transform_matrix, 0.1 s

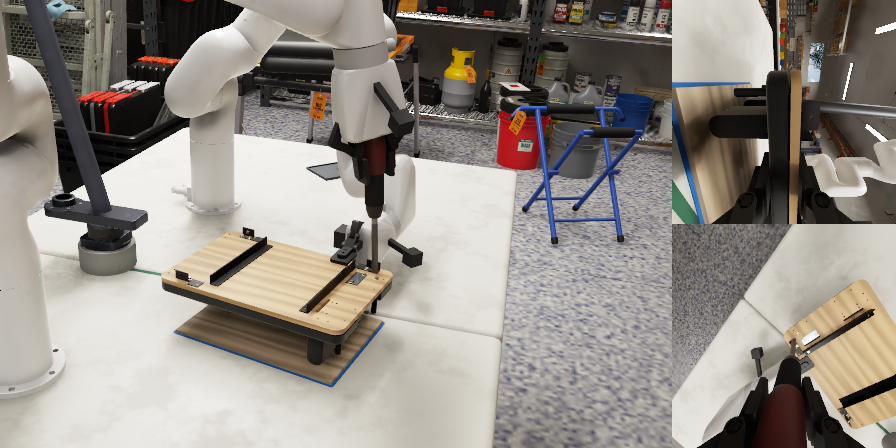R 488 -38 276, 18 7 -98, -73 -66 -19, 36. L 444 -7 83, -15 -99 -1, -1 -1 100, 24. Camera 670 -1010 610, -22 89 -40, 96 26 5
right matrix: 0.657 -0.731 0.183 0.488 -0.751 -0.656 0.073 -0.038 0.066 -0.186 -0.980 0.276; gripper: 0.036
left matrix: 0.988 -0.008 -0.154 0.444 -0.154 -0.009 -0.988 -0.007 0.006 1.000 -0.010 0.083; gripper: 0.024

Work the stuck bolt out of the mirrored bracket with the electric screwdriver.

right matrix: 0.666 -0.734 0.134 0.490 -0.745 -0.664 0.063 -0.035 0.043 -0.141 -0.989 0.268; gripper: 0.000
left matrix: 0.991 -0.011 -0.132 0.447 -0.132 -0.050 -0.990 -0.001 0.004 0.999 -0.051 0.075; gripper: 0.000
